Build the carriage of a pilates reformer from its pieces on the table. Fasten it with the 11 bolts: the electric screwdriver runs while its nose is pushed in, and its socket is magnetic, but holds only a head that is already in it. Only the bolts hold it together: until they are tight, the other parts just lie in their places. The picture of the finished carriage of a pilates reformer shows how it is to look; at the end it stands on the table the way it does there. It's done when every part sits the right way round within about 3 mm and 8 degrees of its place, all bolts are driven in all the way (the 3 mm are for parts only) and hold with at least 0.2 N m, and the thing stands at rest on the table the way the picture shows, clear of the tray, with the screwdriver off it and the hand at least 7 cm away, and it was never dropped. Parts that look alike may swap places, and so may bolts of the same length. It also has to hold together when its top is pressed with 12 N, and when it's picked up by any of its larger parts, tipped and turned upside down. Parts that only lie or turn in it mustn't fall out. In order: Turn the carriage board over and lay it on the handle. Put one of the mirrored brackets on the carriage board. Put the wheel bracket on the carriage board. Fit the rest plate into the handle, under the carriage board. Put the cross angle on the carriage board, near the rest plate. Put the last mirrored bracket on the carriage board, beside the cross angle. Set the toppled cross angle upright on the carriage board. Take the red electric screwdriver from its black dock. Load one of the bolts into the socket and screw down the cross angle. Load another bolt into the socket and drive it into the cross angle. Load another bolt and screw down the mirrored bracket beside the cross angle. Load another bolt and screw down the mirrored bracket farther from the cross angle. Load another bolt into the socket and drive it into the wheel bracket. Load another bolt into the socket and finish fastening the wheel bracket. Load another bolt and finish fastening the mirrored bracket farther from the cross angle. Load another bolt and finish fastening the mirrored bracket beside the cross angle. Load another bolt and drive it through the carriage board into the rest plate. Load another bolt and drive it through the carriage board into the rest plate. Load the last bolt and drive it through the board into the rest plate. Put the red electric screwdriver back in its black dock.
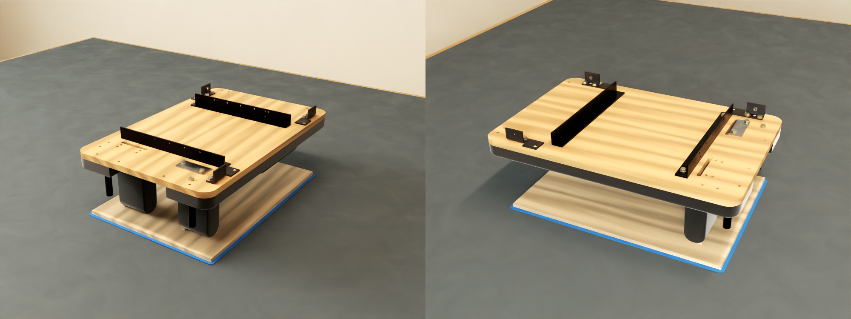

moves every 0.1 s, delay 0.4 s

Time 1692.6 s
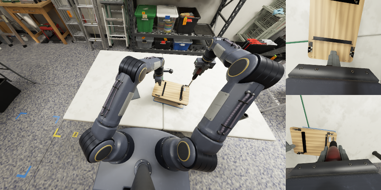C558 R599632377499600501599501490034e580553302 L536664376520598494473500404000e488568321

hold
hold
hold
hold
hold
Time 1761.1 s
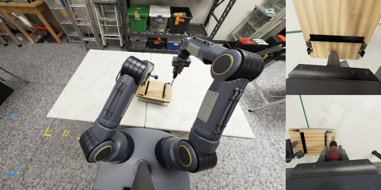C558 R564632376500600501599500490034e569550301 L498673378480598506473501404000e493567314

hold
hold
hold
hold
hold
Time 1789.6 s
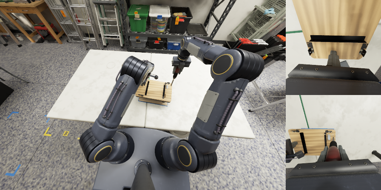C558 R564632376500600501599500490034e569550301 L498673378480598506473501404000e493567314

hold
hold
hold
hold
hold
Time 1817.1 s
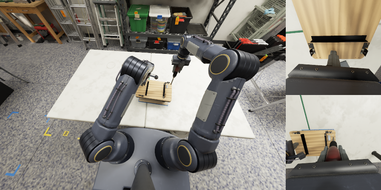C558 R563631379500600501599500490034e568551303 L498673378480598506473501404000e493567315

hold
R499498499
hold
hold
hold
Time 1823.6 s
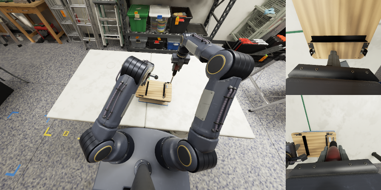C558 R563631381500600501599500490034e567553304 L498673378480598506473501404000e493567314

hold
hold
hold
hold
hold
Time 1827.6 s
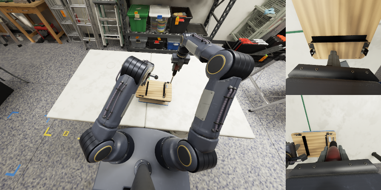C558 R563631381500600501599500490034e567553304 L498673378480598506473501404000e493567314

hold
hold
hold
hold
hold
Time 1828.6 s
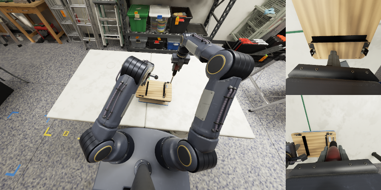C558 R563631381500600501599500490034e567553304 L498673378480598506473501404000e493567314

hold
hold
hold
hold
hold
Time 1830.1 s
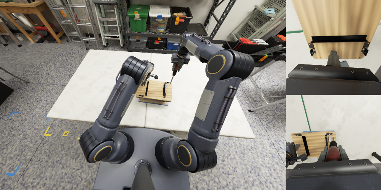C558 R563631381500600501599500490034e567553304 L498673378480598506473501404000e493567314

hold
hold
hold
hold
hold
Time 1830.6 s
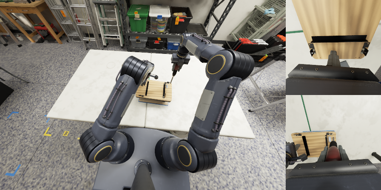C558 R563631381500600501599500490034e567553304 L498673378480598506473501404000e493567314

hold
hold
hold
hold
hold
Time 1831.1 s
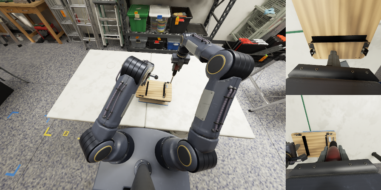C558 R563631381500600501599500490034e567553304 L498673378480598506473501404000e493567314

hold
hold
hold
hold
hold
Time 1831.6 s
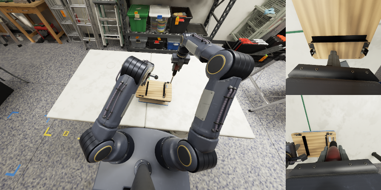C558 R563631381500600501599500490034e567553304 L498673378480598506473501404000e493567314

hold
hold
hold
hold
hold
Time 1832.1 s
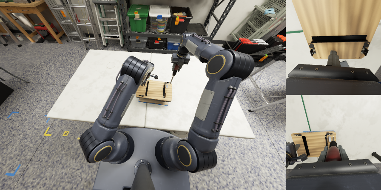C558 R563631381500600501599500490034e567553304 L498673378480598506473501404000e493567314

hold
hold
hold
hold
hold
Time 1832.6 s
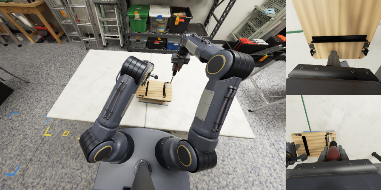C558 R563631381500600501599500490034e567553304 L498673378480598506473501404000e493567314

hold
hold
hold
hold
hold
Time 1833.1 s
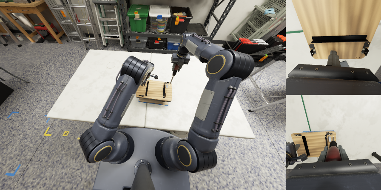C558 R563631381500600501599500490034e567553304 L498673378480598506473501404000e493567314

hold
hold
hold
hold
hold
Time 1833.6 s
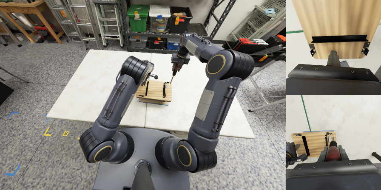C558 R563631381500600501599500490034e567553304 L498673378480598506473501404000e493567314

hold
hold
hold
hold
hold
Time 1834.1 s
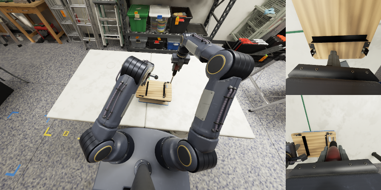C558 R563631381500600501599500490034e567553304 L498673378480598506473501404000e493567314

hold
hold
hold
hold
hold
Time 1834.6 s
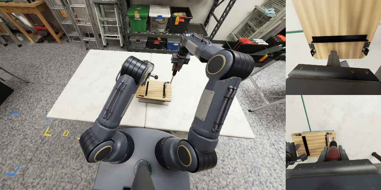C558 R563631381500600501599500490034e567553304 L498673378480598506473501404000e493567314

hold
hold
hold
hold
hold
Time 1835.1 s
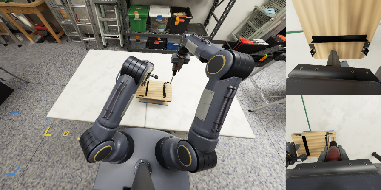C558 R563631381500600501599500490034e567553304 L498673378480598506473501404000e493567314

hold
hold
hold
hold
hold
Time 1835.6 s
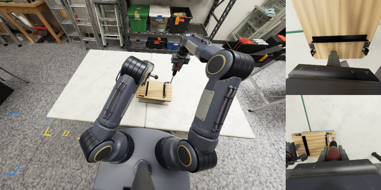C558 R563631381500600501599500490034e567553304 L498673378480598506473501404000e493567314

hold
hold
hold
hold
hold
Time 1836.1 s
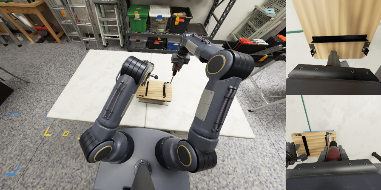C558 R563631381500600501599500490034e567553304 L498673378480598506473501404000e493567314

hold
hold
hold
hold
hold
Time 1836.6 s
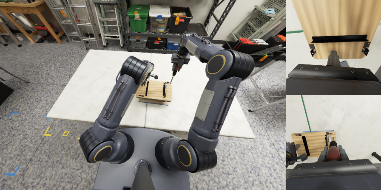C558 R563631381500600501599500490034e567553304 L498673378480598506473501404000e493567314

hold
hold
hold
hold
hold
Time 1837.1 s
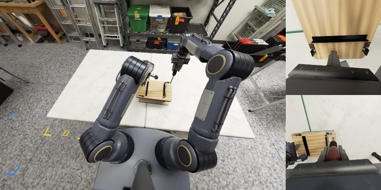C558 R563631381500600501599500490034e567553304 L498673378480598506473501404000e493567314

hold
hold
hold
hold
hold
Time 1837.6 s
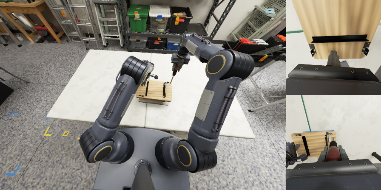C558 R563631381500600501599500490034e567553304 L498673378480598506473501404000e493567314

hold
hold
hold
hold
hold
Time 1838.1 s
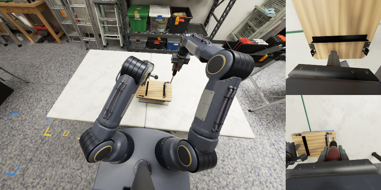C558 R563631381500600501599500490034e567553304 L498673378480598506473501404000e493567314

hold
hold
hold
hold
hold
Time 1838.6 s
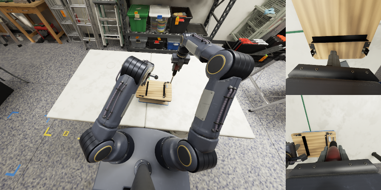C558 R563631381500600501599500490034e567553304 L498673378480598506473501404000e493567314

hold
hold
hold
hold
hold
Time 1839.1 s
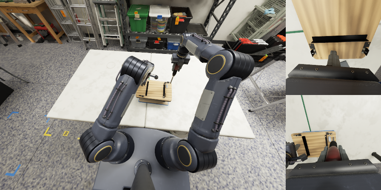C558 R563631381500600501599500490034e567553304 L498673378480598506473501404000e493567314

hold
hold
hold
hold
hold
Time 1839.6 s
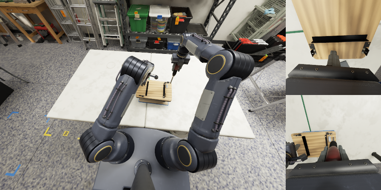C558 R563631381500600501599500490034e567553304 L498673378480598506473501404000e493567314

hold
hold
hold
hold
hold
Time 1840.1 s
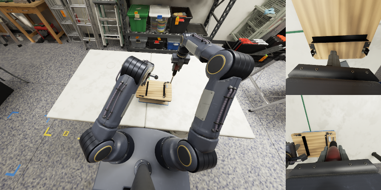C558 R563631381500600501599500490034e567553304 L498673378480598506473501404000e493567314

hold
hold
hold
hold
hold
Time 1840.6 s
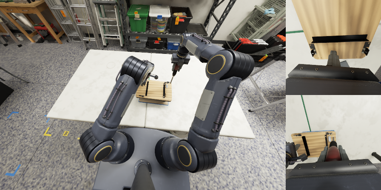C558 R563631381500600501599500490034e567553304 L498673378480598506473501404000e493567314

hold
hold
hold
hold
hold
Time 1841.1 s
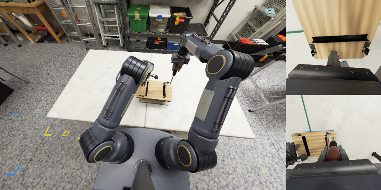C558 R563631381500600501599500490034e567553304 L498673378480598506473501404000e493567314

hold
hold
hold
hold
hold
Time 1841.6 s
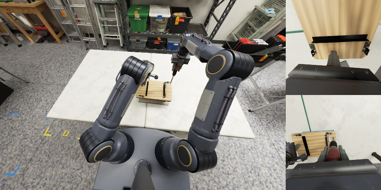C558 R563631381500600501599500490034e567553304 L498673378480598506473501404000e493567314

hold
hold
hold
hold
hold
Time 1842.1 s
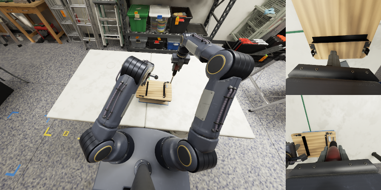C558 R563631381500600501599500490034e567553304 L498673378480598506473501404000e493567314

hold
hold
hold
hold
hold
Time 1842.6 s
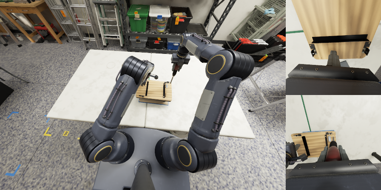C558 R563631381500600501599500490034e567553304 L498673378480598506473501404000e493567314

hold
hold
hold
hold
hold
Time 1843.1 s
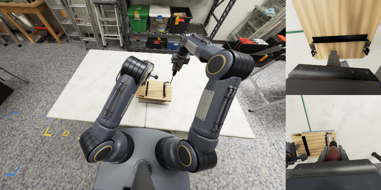C558 R563631381500600501599500490034e567553304 L498673378480598506473501404000e493567314

hold
hold
hold
hold
hold
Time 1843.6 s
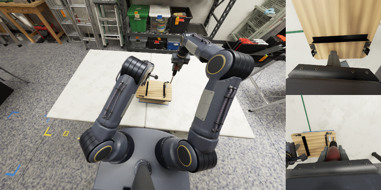C558 R563631381500600501599500490034e567553304 L498673378480598506473501404000e493567314

hold
hold
hold
hold
hold
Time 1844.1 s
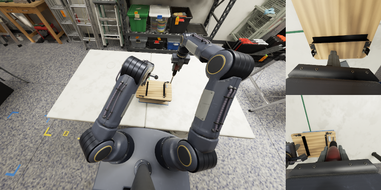C558 R563631381500600501599500490034e567553304 L498673378480598506473501404000e493567314

hold
hold
hold
hold
hold
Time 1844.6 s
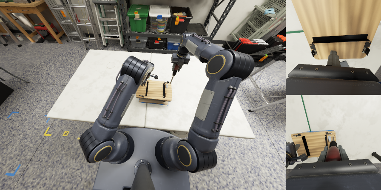C558 R563631381500600501599500490034e567553304 L498673378480598506473501404000e493567314

hold
hold
hold
R499500499
R498503499 L500500499
